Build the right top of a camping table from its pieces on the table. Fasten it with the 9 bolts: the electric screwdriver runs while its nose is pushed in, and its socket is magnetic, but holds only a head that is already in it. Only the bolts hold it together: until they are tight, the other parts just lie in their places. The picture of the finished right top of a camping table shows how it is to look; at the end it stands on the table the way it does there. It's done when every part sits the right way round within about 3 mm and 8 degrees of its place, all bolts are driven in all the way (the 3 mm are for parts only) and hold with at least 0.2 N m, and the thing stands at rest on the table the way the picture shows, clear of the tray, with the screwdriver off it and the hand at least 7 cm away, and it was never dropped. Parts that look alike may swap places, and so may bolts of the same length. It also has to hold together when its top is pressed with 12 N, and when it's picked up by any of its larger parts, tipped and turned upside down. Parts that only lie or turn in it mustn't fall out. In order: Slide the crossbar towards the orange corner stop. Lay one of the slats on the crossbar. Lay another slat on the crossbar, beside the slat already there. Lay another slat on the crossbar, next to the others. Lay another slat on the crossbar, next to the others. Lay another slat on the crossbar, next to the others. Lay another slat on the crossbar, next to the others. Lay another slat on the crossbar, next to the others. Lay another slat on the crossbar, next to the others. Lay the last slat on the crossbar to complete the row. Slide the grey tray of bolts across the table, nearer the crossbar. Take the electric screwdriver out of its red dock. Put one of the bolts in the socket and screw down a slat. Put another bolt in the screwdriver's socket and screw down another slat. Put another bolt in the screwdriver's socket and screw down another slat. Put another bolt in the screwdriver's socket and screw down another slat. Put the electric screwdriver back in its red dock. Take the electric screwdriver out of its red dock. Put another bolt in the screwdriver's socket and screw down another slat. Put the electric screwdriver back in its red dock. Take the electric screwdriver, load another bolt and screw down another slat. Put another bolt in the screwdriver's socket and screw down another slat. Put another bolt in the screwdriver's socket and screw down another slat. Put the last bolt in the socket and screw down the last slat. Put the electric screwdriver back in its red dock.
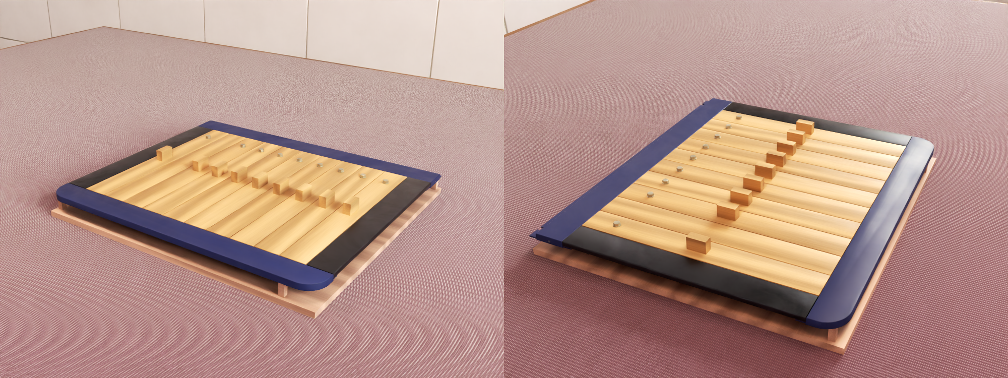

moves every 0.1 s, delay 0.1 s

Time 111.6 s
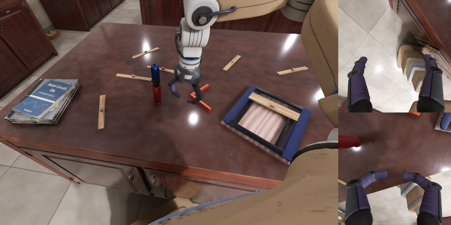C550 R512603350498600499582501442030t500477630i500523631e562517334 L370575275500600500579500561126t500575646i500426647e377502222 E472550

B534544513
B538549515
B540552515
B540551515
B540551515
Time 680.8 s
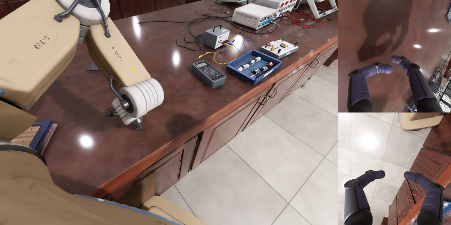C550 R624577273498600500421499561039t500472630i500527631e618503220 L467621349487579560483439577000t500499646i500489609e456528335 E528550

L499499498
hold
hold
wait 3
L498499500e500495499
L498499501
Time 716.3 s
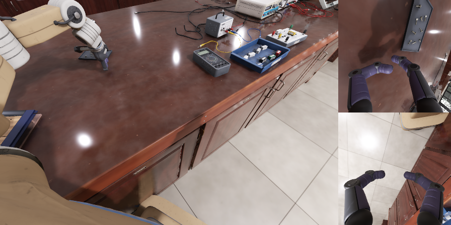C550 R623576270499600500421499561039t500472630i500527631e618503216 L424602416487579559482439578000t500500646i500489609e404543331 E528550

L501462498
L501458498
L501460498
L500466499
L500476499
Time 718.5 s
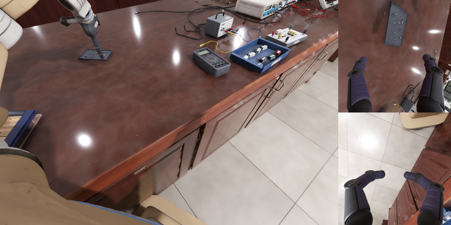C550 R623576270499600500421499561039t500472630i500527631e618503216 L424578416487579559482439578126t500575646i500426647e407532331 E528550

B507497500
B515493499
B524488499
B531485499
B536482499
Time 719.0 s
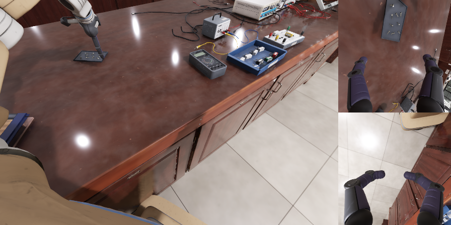C550 R623576270499600500421499561039t500472630i500527631e617503216 L425578417487580559482439578126t500575646i500426647e407532331 E528550

B540481498
B543479498
B542480498
B540480499
B536483499
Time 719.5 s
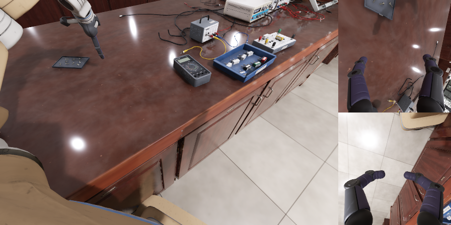C550 R623576270498600500421499561039t500472630i500527631e618503216 L424578416487580559482439578126t500575646i500426647e407532331 E528550

B530486499
B521490499
B513493499
hold
hold
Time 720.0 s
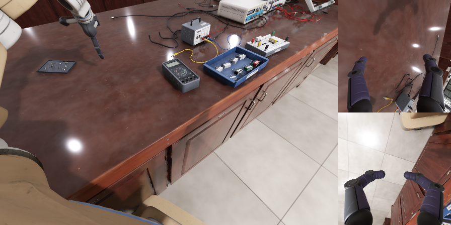C550 R622576270498600500421499561039t500472630i500527631e618503216 L424578416487579559482439577126t500575646i500426647e406532331 E528550

hold
hold
hold
hold
hold
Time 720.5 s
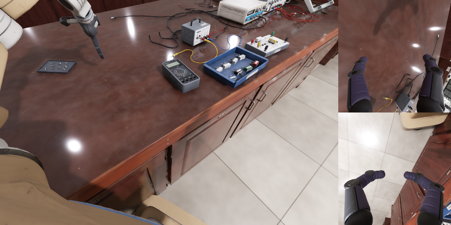C550 R623576270498600500421499561039t500472630i500527631e618503216 L424578416487580559482439578126t500575646i500426647e407532331 E528550

hold
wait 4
L498498498500501501500t500499500
L494499499500502503500
L488500499500504506500t500488500i500512500
L481500500499507509500t500487500
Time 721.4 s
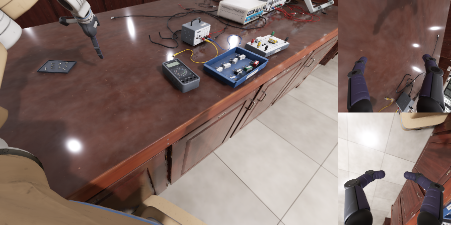C550 R623576270498600500421499561039t500472630i500527631e618503216 L423578416486579559485439578126t500574646i500426647e407532331 E528550

L472501500499510514500t500489500i500511500
L463502501499513518500t500493500i500510500
L457503500499515521500t500495500i500511500
L454503500499516522500t500495500i500511500
L455503501499515522500t500494500i500511500
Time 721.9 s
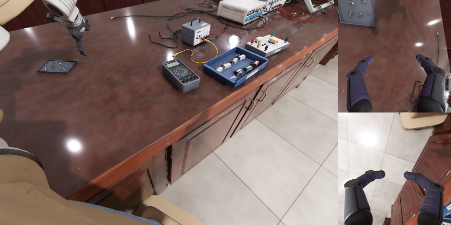C550 R623576270498600500421499561039t500472630i500527631e618503216 L405580417476575562521442579094t500557646i500447647e398534327 E528550

L458503501499515521500t500493500i500511496
L458503501499515521500t500492500i500511491
L456503501499516522500t500492499i500513484
L455503501499516522500t500492496i500510488
L454503500499517523500t500492492i500503493
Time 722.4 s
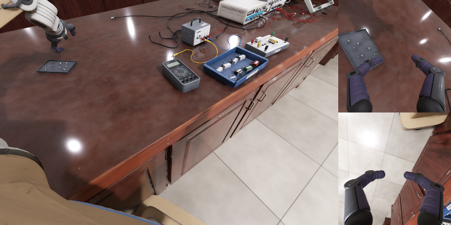C550 R623576270498600500421499561039t500472630i500527631e618503216 L381583419467565568561460568062t500545646i500467635e387538319 E528550

L455503500499516523500t500492490i500502498
L455503501499516522500t500490489i500499500
L460502501499515519500t500490497i500507497
L467501500499512516500t500489500i500518492
L477500499500509512500t500484497i500526487
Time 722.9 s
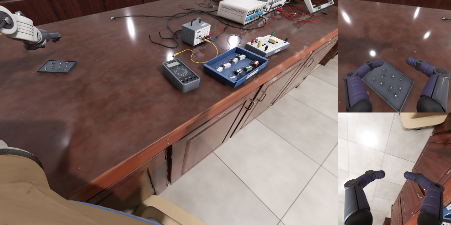C550 R623576270498600500421499561039t500472630i500527631e619503217 L360585420464555575586488550045t500531633i500470631e381541313 E528550

L485500499501506508500t500488493i500518492
L491499498501503505500t500508497i500485507
Lt500513499
hold
L501497499t500504501
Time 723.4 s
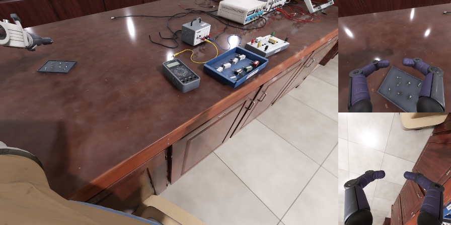C550 R623576270499600500421499561039t500472630i500527631e619503217 L352586421464550578591500542038t500529630i500475630e379542311 E528550

Lt500501501
L501498499
R500503499 L501503499t500499499
R500512499e501513503 L501511499e502515502
R500520499e501522503 L501519498499500500500e501526502
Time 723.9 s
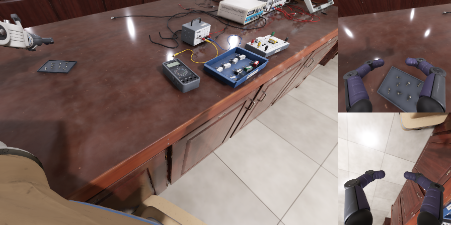C550 R623577270499600500421499561039t500472630i500527631e619503217 L352586421464550579591500542044t500531631i500470631e380542311 E528550

R501524498e501526503 L500524498e500531501
R501522498500500500500e500524502 L500520499e500528501
R500517498e500520502 L500516498e500523500
R500510498 L500508498501500500500
hold
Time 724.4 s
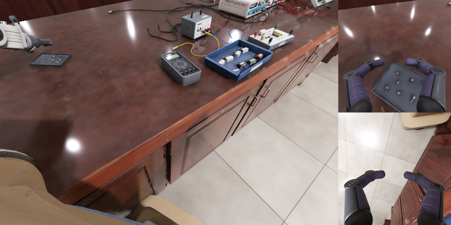C550 R622577268499600499421499561039t500472630i500527631e619503215 L351587418464551578591501542044t500530630i500470631e378544309 E528550

R500499499
hold
hold
hold
hold
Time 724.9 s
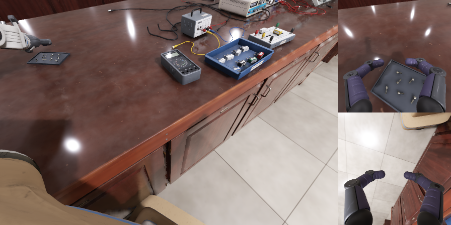C550 R622577268498600499421499561039t500472630i500527631e619503214 L351586418464551578591500542044t500530630i500470631e378544308 E528550

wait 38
L500499501
L499501503
L497505507
L495508510501501500500
L495510511
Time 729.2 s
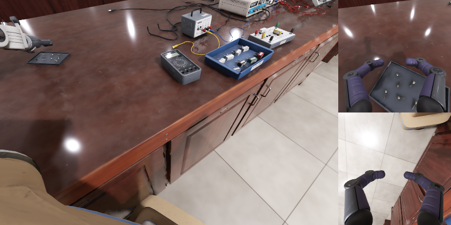C550 R622577268498600500421499561039t500472630i500527631e619503214 L350589422465551579591500541044t500530630i500470631e381546312 E528550

L496510509
L498510505
L499508501
L500506499500500500500
L501503499
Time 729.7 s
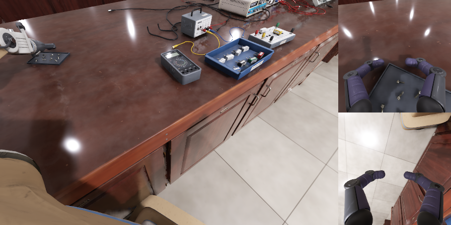C550 R622577268498600499421499561039t500472630i500527631e619503214 L348594425465550579591500541044t500530630i500470631e385549316 E528550

L501501499
hold
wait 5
L501499498
L501500498
L500500498
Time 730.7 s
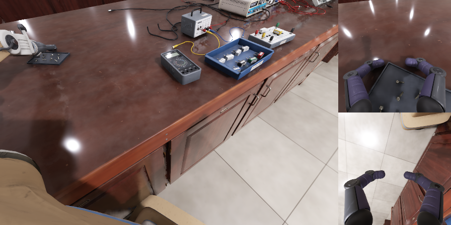C550 R622577268498600499421499561039t500472630i500527631e619503214 L348596425465551579591500541044t500530630i500470631e386550317 E528550

L500500498
L501501498
L501498498
hold
hold
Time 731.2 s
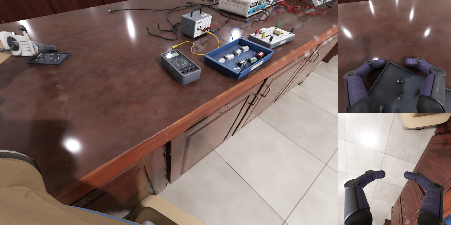C550 R622577268498600500421499561039t500472630i500527631e619503215 L348596425465550579591500541043t500530630i500470631e386550317 E528550

hold
hold
hold
hold
hold
Li500499500
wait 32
L501499498
hold
L501500499
Li500499501
L501500498t500501500
L502500497
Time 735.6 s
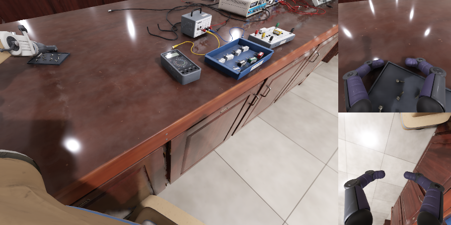C550 R622577268498600500421499561039t500472630i500527631e619503215 L348596425465550579591500541044t500530630i500470630e385550317 E528550

L502500496
L503500495
L504500495
L505500494
L505500494i500501499
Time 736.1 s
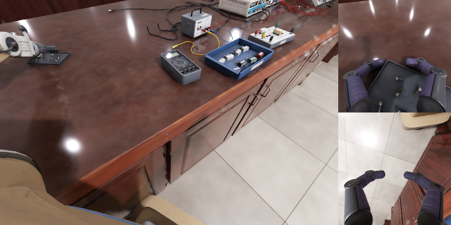C550 R622577268498600499421499561039t500472630i500527631e619503215 L349596424465550579591500541046t500531630i500469631e384550315 E528550

L506500493
L507500493
L508500492t500499500i500503499
L509500490t500499500
L510500489t500495498i500512496
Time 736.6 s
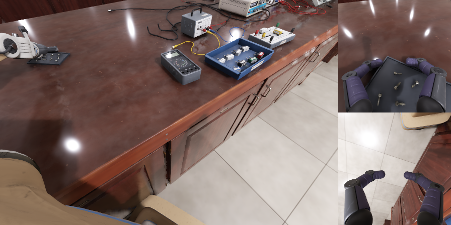C550 R622577268499600499421499561039t500472630i500527631e619503214 L351596421465550579591500541049t500532631i500466632e381548312 E528550

L512500489t500490496i500520493
L512500488t500487495i500523491
L512500488t500488495
L512501489t500487494i500524489
L513504491t500493497i500516493
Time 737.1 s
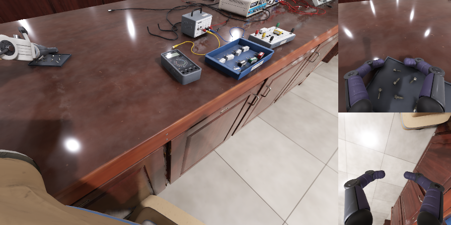C550 R622577268498600500421499561039t500472630i500527631e619503214 L354595417464550579591500542037t500525630i500472631e377545307 E528550

L512504492t500496498i500512495
L510503493t500498498i500510496
L509503494t500500499i500508497
Li500506498
Lt500501499i500505498
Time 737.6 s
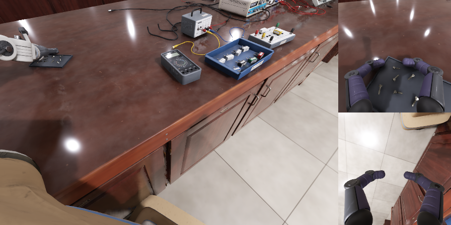C550 R622577268498600499421499561039t500472630i500527631e619503215 L356595415464550579591499542037t500525630i500471632e376544306 E528550

Li500505498
Lt500501499i500505498
Li500505498
Li500504498
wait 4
Lt500501500
hold
hold
Lt500500499i500505498
L504504497i500506498
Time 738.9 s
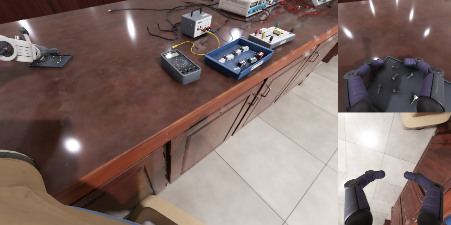C550 R622577268498600499421499561039t500472630i500527631e619503215 L356595415464550579591500541042t500527630i500469632e376544306 E528550

Lt500499499
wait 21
L504504498
L502504500
L500504502
L498504504i500507498
L497504505i500506498
L497504505t500500501i500504499
L498504504
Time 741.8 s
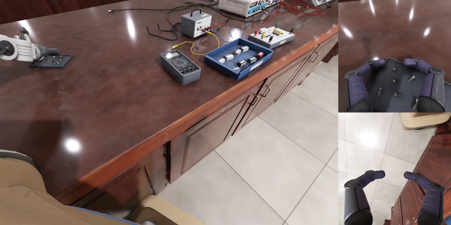C550 R622577268498600500421499561039t500472630i500527631e618503215 L355595417465550579591500541037t500526628i500473630e377545308 E528550

L499504502t500503501i500498501
L501504500t500500501i500501500
L502503499
hold
hold
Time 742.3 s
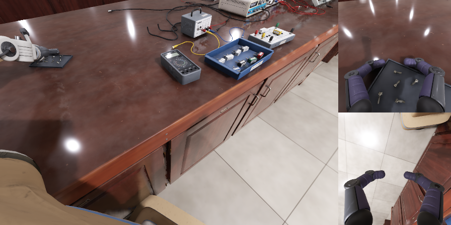C550 R622577268498600500421499561039t500472630i500527631e619503215 L354596418465550579591500541038t500527630i500472630e378546309 E528550

hold
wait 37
B499498500
B496489500
B491474500
B486461500
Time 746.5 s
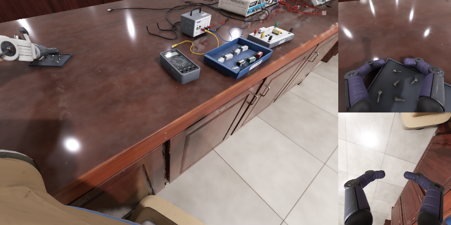C550 R622576268499600499421500561039t500472630i500527631e618503215 L354596418465550579591499541040t500527631i500471631e378546309 E528550

B484456500
B486461500
B490471500
L504505498t500495497i500513496
Lt500490495i500521492
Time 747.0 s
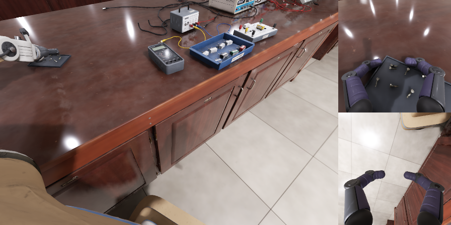C550 R622577268498600500421499561039t500472630i500527631e618503216 L353596418464550579591500541049t500530632i500464633e377547310 E528550

Lt500485492i500529487
Lt500488494i500525490
Lt500492496i500519494
Lt500496498i500513497
Lt500498499i500510498
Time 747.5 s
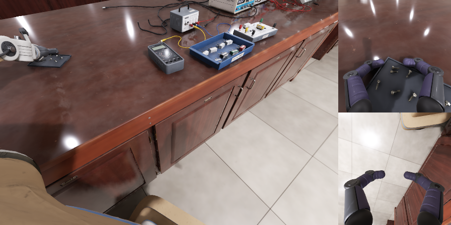C550 R622577268498600499421499561039t500472630i500527631e619503215 L353596418464550579591500542040t500526630i500470631e378547309 E528550

Lt500498499i500508498
Lt500499499i500507498
Li500507499
L500498499500500500500t500500499i500506499
hold
Li500505499
Lt500499500
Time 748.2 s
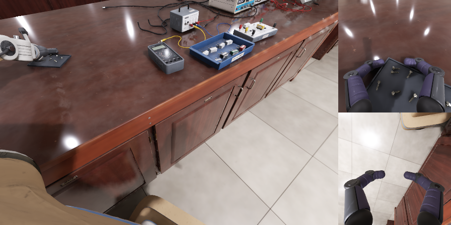C550 R622577268499600499421499561039t500472630i500527631e619503215 L353596418464550579591500541041t500528630i500470631e378546309 E528550

hold
hold
hold
Li500503500
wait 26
B500499500
B499498500
B498496500
Li500504499 B498494500
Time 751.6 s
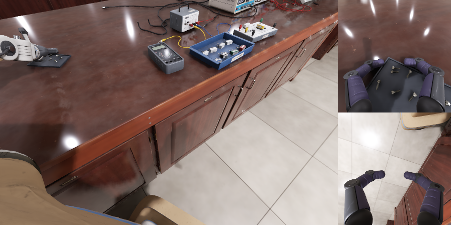C550 R622577268499600499421499561039t500472630i500527631e619503214 L353596418464550579591500541041t500528630i500470632e378546309 E528550

Lt500499499 B497492500
Li500505498 B496490500
Li500506497 B496488500
Lt500497498i500507497 B496487500
Li500508497 B495486500
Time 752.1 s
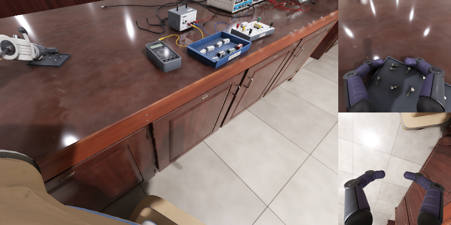C550 R622577268499600499421499561039t500472630i500527631e619503214 L353596418464550579591500542045t500529631i500468633e379546309 E528550

B494485500
B494485500
B494484500
B494484500
B494485500
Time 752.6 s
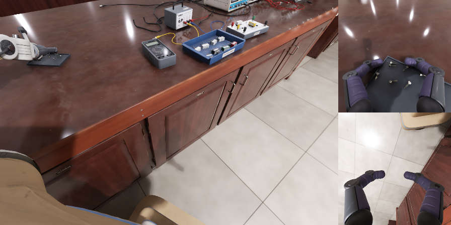C550 R622577268498600500421499561039t500472630i500527631e620503214 L353595418464550579591500542046t500529631i500467633e379546308 E528550

B495486500
B495487500
B496487500
B496489500
B497491500
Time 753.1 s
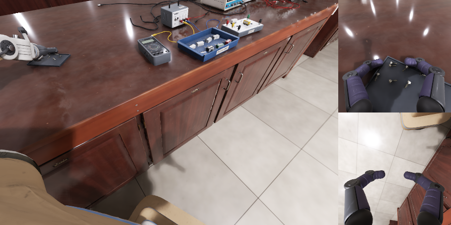C550 R622577268499600499421499561039t500472630i500527631e619503215 L353596418464550579591500542046t500529631i500467633e379547309 E528550

B497493500
B498494500
hold
hold
hold
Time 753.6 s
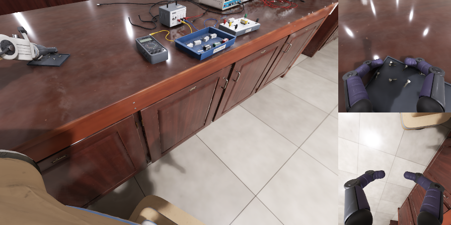C550 R622577268498600500421499561039t500472630i500527631e619503215 L352595418464550579591500542045t500529631i500467633e378547309 E528550

Lt500501499i500505498
Lt500499499i500507498
Lt500499500i500506498
hold
hold
